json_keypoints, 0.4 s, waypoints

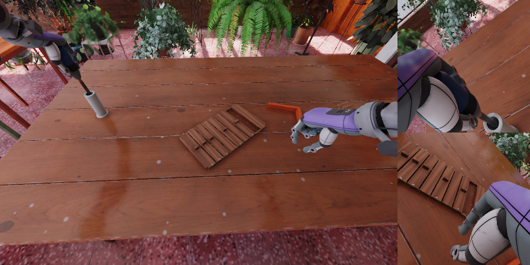R 483 -197 133, 0 0 -100, 71 71 0, 9, tips 15 30 124, 15 64 125, 7 44 74, -10 40 66. L 568 537 212, 6 2 -100, -96 -26 -7, 27, tips 16 -27 124, 21 -69 125, 4 -67 124, -12 -65 122. Base. Head 13 50. Camera 182 17 474, 63 14 -77, 22 -97 0
{"right": {"points": [482.2, -197.0, 252.9, 472.5, -207.2, 132.8, 493.1, -186.7, 132.9], "thumb": [15.2, 29.7, 124.1], "index": [15.3, 63.8, 125.5], "middle": [6.6, 43.7, 73.9], "ring": [-9.9, 40.5, 65.9]}, "left": {"points": [560.4, 534.0, 331.5, 545.3, 530.6, 210.2, 590.3, 542.9, 213.3], "thumb": [15.7, -26.6, 123.9], "index": [20.9, -69.3, 124.6], "middle": [3.6, -67.4, 124.3], "ring": [-12.3, -64.8, 121.8]}, "base": [0.0, 0.0, 0.000], "head": [0.225, 0.874]}

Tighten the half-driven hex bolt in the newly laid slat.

{"right": {"points": [482.0, -197.2, 252.9, 472.5, -207.2, 132.8, 492.8, -186.9, 133.0], "thumb": [15.4, 30.3, 124.1], "index": [15.2, 63.1, 125.5], "middle": [6.6, 43.7, 73.5], "ring": [-9.9, 40.7, 65.9]}, "left": {"points": [556.0, 532.7, 377.5, 548.1, 531.3, 256.7, 578.9, 539.8, 258.8], "thumb": [18.7, -60.9, 109.7], "index": [19.9, -49.3, 118.6], "middle": [4.1, -60.0, 121.8], "ring": [-12.4, -64.8, 121.8]}, "base": [0.0, -0.2, 0.000], "head": [0.223, 0.874]}
